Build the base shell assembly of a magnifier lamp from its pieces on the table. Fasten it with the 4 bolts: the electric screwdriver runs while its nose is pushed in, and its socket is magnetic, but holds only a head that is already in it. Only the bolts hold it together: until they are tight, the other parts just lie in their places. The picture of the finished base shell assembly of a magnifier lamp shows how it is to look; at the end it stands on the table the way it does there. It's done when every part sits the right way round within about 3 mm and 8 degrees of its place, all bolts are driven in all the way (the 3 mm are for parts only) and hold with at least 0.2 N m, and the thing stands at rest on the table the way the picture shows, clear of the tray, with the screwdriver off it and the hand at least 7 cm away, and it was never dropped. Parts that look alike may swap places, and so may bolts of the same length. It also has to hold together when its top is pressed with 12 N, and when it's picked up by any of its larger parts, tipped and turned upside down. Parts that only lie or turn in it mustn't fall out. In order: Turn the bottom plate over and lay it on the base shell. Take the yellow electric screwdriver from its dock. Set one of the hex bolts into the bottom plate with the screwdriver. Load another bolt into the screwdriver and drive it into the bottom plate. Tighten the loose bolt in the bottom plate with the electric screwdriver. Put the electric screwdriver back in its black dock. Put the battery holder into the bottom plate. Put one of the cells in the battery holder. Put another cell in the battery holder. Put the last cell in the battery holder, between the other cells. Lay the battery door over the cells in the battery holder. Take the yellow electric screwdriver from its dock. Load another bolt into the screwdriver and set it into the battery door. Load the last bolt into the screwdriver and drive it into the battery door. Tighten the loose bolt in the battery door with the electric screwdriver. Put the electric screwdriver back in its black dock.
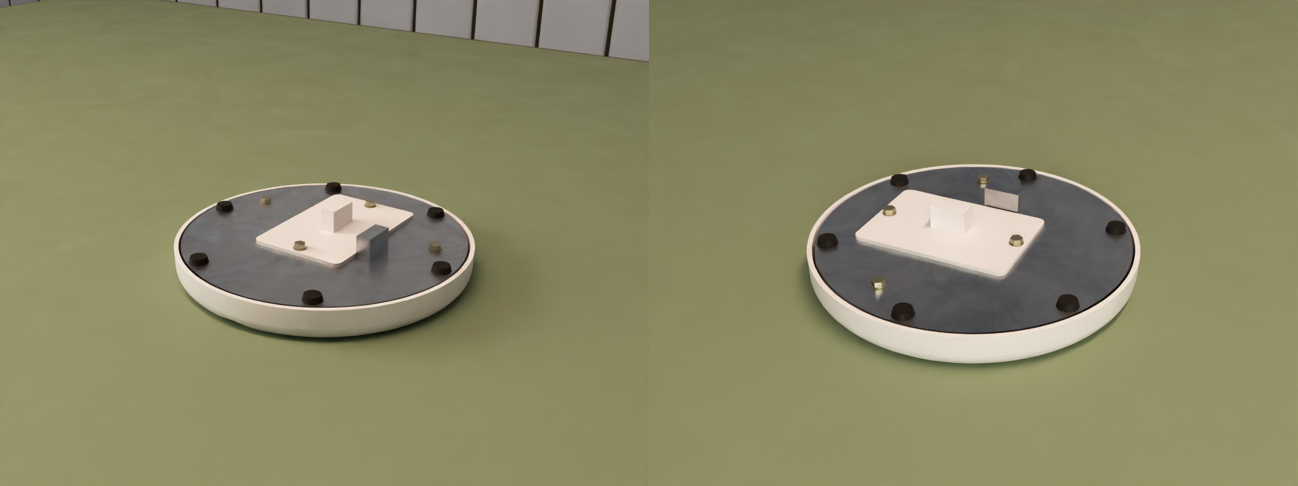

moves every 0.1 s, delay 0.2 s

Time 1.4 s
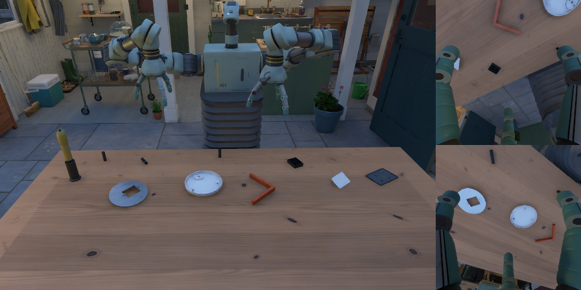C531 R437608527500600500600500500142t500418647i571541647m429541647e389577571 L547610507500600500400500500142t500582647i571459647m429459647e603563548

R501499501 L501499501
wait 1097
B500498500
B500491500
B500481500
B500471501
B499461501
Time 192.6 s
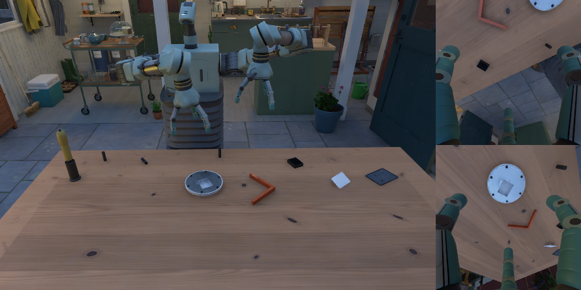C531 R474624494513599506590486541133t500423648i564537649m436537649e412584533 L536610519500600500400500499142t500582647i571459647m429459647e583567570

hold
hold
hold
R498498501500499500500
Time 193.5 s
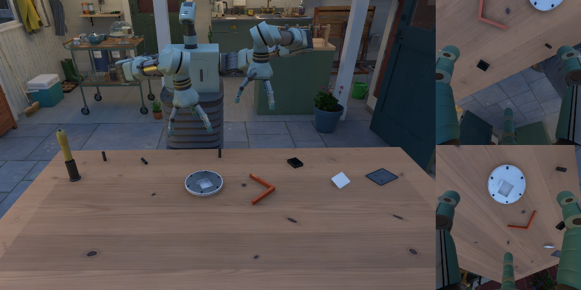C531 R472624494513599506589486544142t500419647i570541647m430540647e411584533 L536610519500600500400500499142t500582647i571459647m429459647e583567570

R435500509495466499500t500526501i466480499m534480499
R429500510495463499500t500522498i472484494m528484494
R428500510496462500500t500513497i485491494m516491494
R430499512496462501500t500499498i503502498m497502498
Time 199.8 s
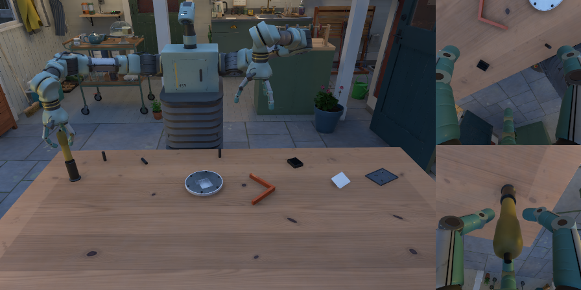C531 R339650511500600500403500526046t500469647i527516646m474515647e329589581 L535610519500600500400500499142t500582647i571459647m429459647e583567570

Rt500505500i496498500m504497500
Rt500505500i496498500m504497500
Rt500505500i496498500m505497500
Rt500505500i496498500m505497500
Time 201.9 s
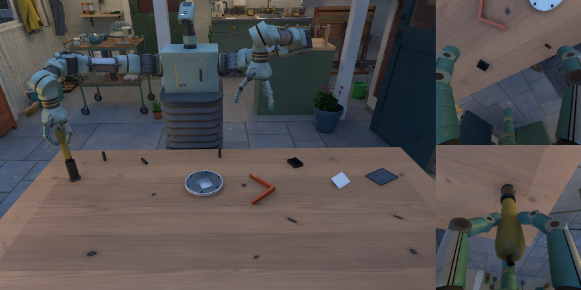C531 R339647511500600500403500526025t500480645i519512645m483510646e329588581 L535610519500600500400500499142t500582647i571459647m429459647e583567570

R500460502i466479474
R500459501
R500460501
R501464501
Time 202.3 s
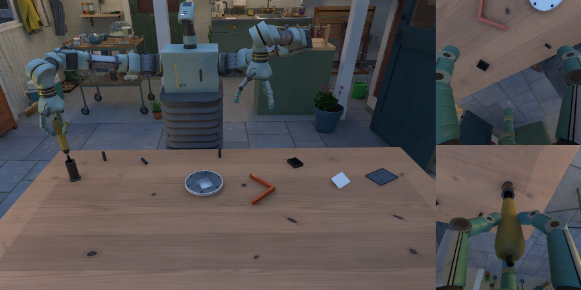C531 R339636511500600500403500526025t500480645i519512645m482510646e330583581 L535610519500600500400500499142t500582647i571459647m429459647e583567570

R501473501m535480473
R501482501
R501490501m535480472
hold
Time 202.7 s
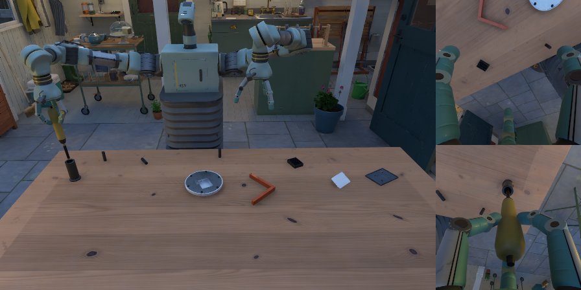C531 R339624511500600500403500526025t500480645i519512645m482510646e333577580 L535610519500600500400500499142t500582647i571459647m429459647e583567570

R501496501
Ri466478473
hold
hold
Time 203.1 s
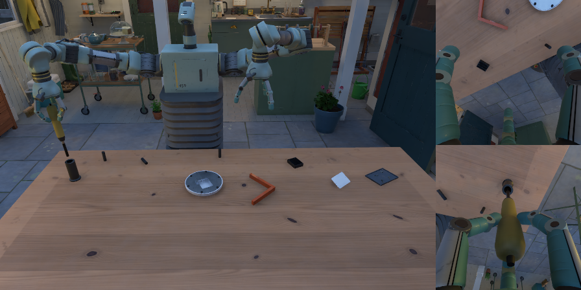C531 R339622511500600500403500526025t500481645i519512645m483510646e333576580 L535610519500600500400500499142t500582647i571459647m429459647e583567570

Ri466478474
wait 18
Ri466478473
hold
hold
hold
hold
hold
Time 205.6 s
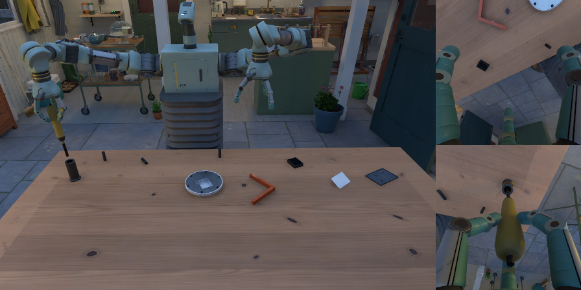C531 R339622511500600500403500526025t500480645i519511645m483510646e333576580 L535610519500600500400500499142t500582647i571459647m429459647e583567570

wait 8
R501496501
R502492501
R502488502
R502486502
R501487502
hold
hold
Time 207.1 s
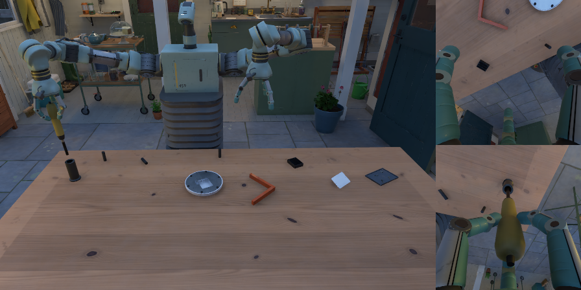C531 R339620511500600500403500526025t500480645i519511645m483510646e334575580 L535610519500600500400500499142t500582647i571459647m429459647e583567570

hold
hold
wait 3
B500505500
B500515500
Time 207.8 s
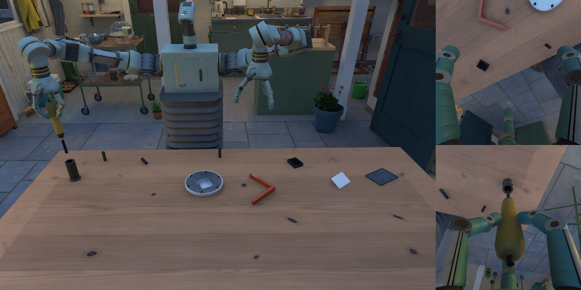C531 R339619511500600500403500526025t500480645i519511645m483510646e334574580 L535610519500600500400500499142t500582647i571459647m429459647e583567570

B500529499
B500543499
B500554500
Rt500528484 B501562500
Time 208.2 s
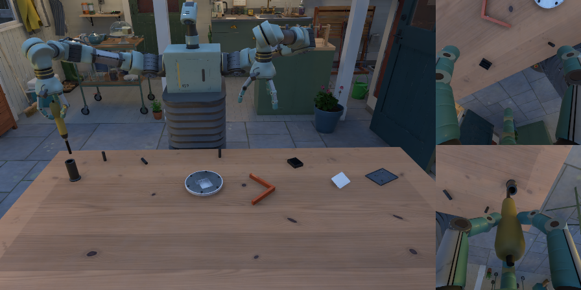C531 R344619511501600500403500526025t500480645i519511645m483510646e339574580 L541609519501600500400501500142t500582647i571459647m429459647e588567570

B501567499
B501568499
B500565499
B500559500
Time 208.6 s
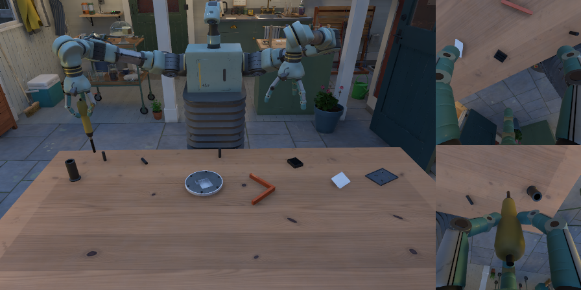C531 R372618511500600500403500526025t500480646i519511645m483510645e363574580 L568610518500600500400500500142t500582647i571459647m429459647e612567569

Rm534480473 B500551499
B501539500
B501525500
hold
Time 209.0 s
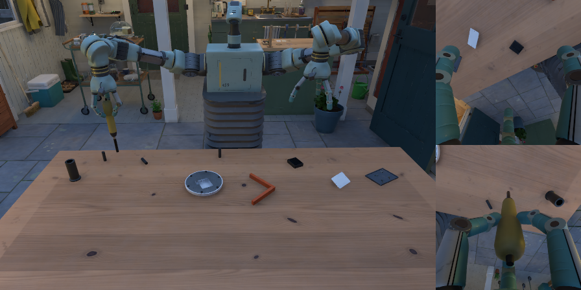C531 R392618511500600500403499526025t500480646i519511645m483510645e387574580 L589610518500600500400500500142t500582647i571459647m429459647e635567569

hold
hold
hold
hold
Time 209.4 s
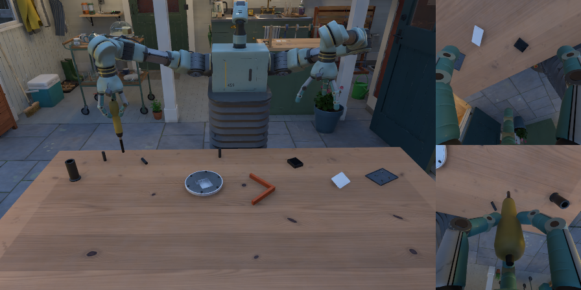C531 R397619511500600501403500526025t500480646i519511645m483510645e393574580 L594610518500600500400500500142t500582647i571459647m429459647e642566568

hold
hold
hold
hold
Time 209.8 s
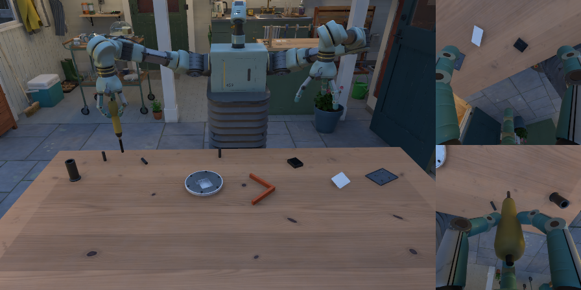C531 R398618511500600500403500526025t500480646i519511645m483510645e393574580 L594610518500600500400500500142t500582647i571459647m429459647e642567569

hold
hold
hold
hold
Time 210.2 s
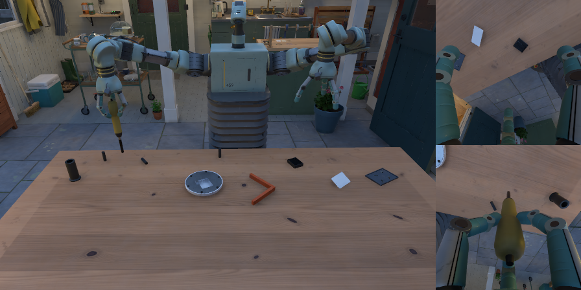C531 R397619511500600500403500526025t500480646i519511645m483510645e393574580 L594610518500600500400500500142t500582647i571459647m429459647e642567569

hold
hold
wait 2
Lt500497500i498501500m502501500
L504503501500497500500t500494502i492505503m508505503
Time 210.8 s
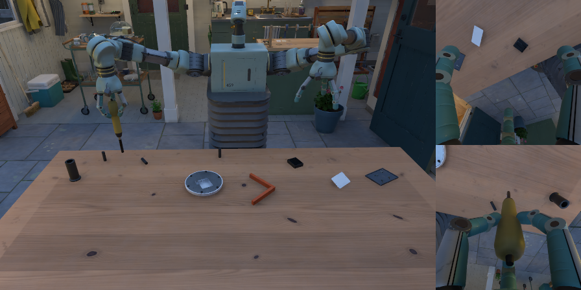C531 R397619511500600500403500526025t500480646i519511645m483510645e393574580 L594610518500600500400500500142t500582647i571459647m429459647e642567569

L509508501500493500500t500485504i480511506m520511506
Rm534479473 L518517500500485500500t500475505i467519505m533519505
L527525498500478500500t500471503i462522501m538522501
L538535496500469500500t500476499i468519496m532519496
Rm534480473 L546542495499462500500t500482496i478513493m522513493
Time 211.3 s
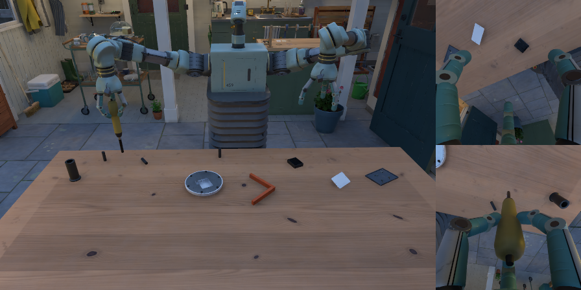C531 R397619511500600500403500526025t500480646i519511645m483510645e393574580 L596612518500600500400500493110t500567651i553469652m447469652e643568569

Rt500528483 L551548494499458500500t500506496i515492496m485492496
L552552494499457500500t500520497i512493498m488493498
L552553494500456500500t500513498
L552552495500456500500t500495499i498501499m502501499
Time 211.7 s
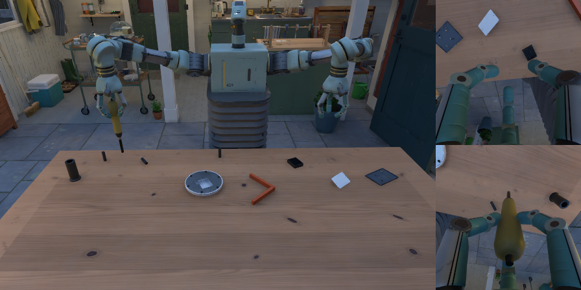C531 R397619511500600500403500526025t500480646i519511645m483510645e393574580 L610625516500600500411500455049t500543649i524486647m476486647e650578573

L551551494500456500500t500487500i494503500m507504500
L551552493499456499500t500488500i489506500m511506500
L551552493499456499500t500488500i489506500m511506500
L552551493499456499500t500487500i489506500m511506500
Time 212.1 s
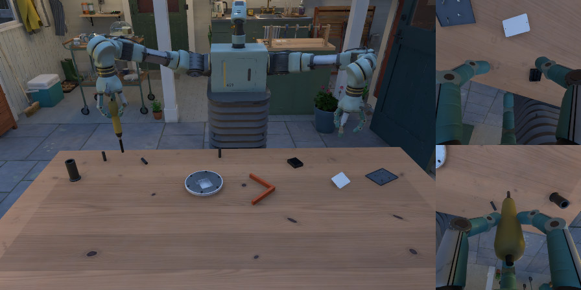C531 R398619511500600500403500526025t500480646i519511645m483510645e393574580 L625641514500600500439500421071t500552647i534481647m466481647e656590578

L553549495499456500500t500487500i489506500m510506500
L553549495499457500500t500487500i493504500
L551548496500460500500t500486500i495503500m505503500
L548547496500464499500t500486500i496503500m505502500
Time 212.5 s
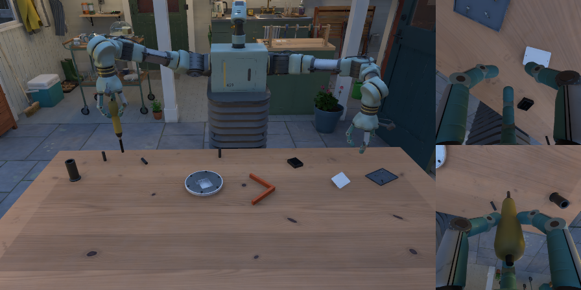C531 R398619511500600500403500526025t500480646i519511645m483510645e393574580 L644661511500600500492500400038t500534647i520488647m480488647e659599580

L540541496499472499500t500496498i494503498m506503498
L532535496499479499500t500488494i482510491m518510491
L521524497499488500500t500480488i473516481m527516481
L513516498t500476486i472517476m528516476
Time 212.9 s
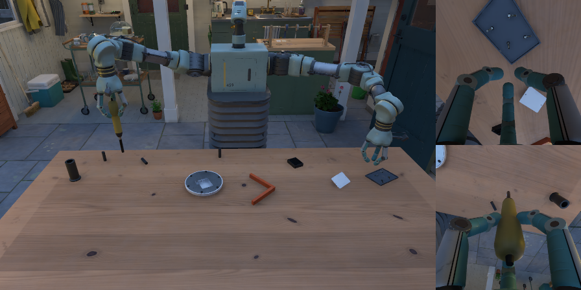C531 R398618511500600500403500526025t500480646i519511645m483510645e393574580 L661677509500600501534501406018t500519647i514492647m487492647e658606579

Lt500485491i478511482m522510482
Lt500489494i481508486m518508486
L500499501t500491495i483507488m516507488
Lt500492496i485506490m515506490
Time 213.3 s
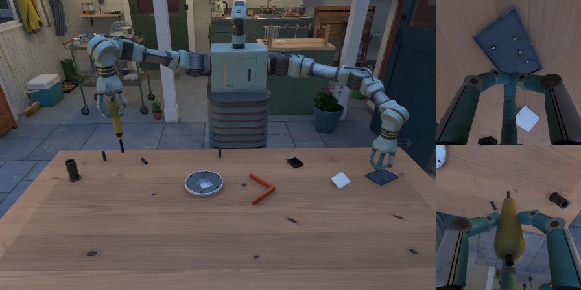C531 R398618511500600500403500526025t500480646i519511645m483510645e393574580 L667684508500600500544500410000t500509641i505500642m495500642e657610577

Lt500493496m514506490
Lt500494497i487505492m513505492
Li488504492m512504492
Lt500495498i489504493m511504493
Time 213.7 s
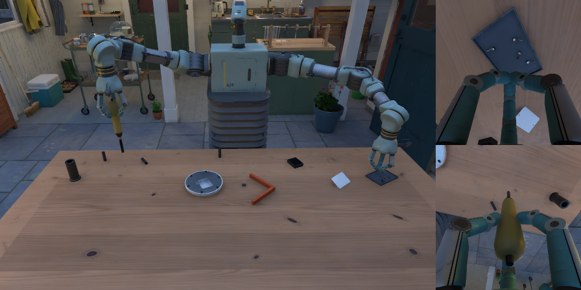C531 R398618511500600500403500526025t500480646i519511645m483510645e393574580 L667684508500600500544500410000t500510642i506499642m495499642e657610577

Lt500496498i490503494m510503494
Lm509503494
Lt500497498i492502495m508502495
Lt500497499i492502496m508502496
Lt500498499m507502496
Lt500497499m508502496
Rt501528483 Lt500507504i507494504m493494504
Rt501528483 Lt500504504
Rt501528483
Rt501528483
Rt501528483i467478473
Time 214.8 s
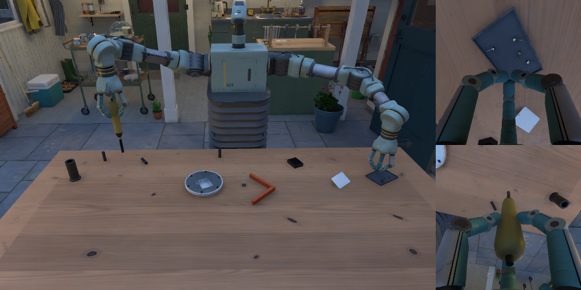C531 R398618511500600500403500526025t500480646i519511645m483510645e393574580 L667684508500600500544500410009t500515646i510495645m490495645e657610577

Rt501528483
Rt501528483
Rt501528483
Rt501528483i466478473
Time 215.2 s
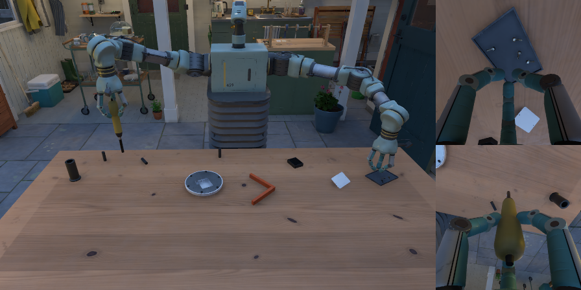C531 R398618511500600500403500526025t500480646i519511645m483510645e393574580 L667684508500600500544500410013t500515647i513493646m487493646e657610577

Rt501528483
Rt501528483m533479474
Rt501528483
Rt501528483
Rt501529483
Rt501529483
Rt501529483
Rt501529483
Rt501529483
